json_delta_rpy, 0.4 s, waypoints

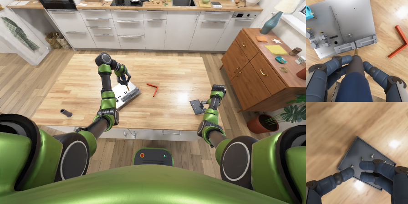R 524 -432 49, 0 33 -94, 60 76 26, 8, tips 0 -13 129, 12 12 130, -12 12 131. L 645 245 244, 0 -6 -100, 42 -91 5, 19, tips 0 17 145, 12 -17 146, -12 -19 146. Base. Camera 103 2 876, 50 2 -87, 4 -100 0

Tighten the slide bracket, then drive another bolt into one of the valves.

{"right": {"position": {"x": -1.4, "y": -5.8, "z": -26.5}, "rotation": {"roll": -2.2, "pitch": 2.2, "yaw": -1.0}, "thumb": {"thumb_x": 0.0, "thumb_y": 0.5, "thumb_z": -0.2}, "index": {"index_x": 0.0, "index_y": 0.1, "index_z": -0.1}, "middle": {"middle_x": 0.0, "middle_y": 0.0, "middle_z": -0.3}}, "left": {"position": {"x": 10.7, "y": 43.1, "z": -24.9}, "rotation": {"roll": 3.6, "pitch": 0.0, "yaw": 2.6}, "grip": 0.03, "thumb": {"thumb_x": 0.0, "thumb_y": -28.0, "thumb_z": -14.0}, "index": {"index_x": 0.0, "index_y": 20.9, "index_z": -9.0}, "middle": {"middle_x": 0.0, "middle_y": 26.9, "middle_z": -12.9}}, "base": {"forward": 0.1, "left": 0.0, "turn_left": 0.0}}
